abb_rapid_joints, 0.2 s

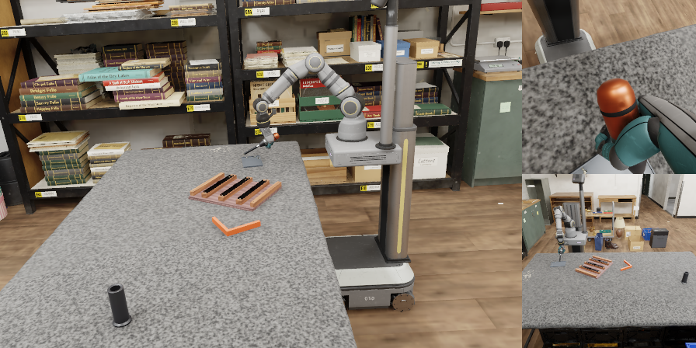R joints 21 36 27 98 -22 58 -98, 465 -44 84, 15 -60 -78, -38 70 -61, 0, tips 13 31 102, 17 37 103, 5 37 101. Torso joints 511. Base. Camera 449 2038 743, 3 -93 -36, -100 -1 -6
MoveAbsJ [21.2,36.0,26.5,97.8,-22.3,57.6,-98.2], vmax, fine, tool0;
g_MoveTo 0.0;
Set_thumb [12.8,31.5,101.8];
Set_index [17.3,37.4,102.8];
Set_middle [4.5,37.3,101.3];
Set_torso [510.8];
Set_base [0.0,0.0,0.0];

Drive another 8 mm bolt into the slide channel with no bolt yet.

MoveAbsJ [16.3,41.9,26.7,85.7,-16.4,70.9,-89.6], vmax, fine, tool0;
Set_thumb [17.2,50.4,93.8];
Set_index [15.3,22.5,93.9];
Set_middle [3.7,36.3,100.7];
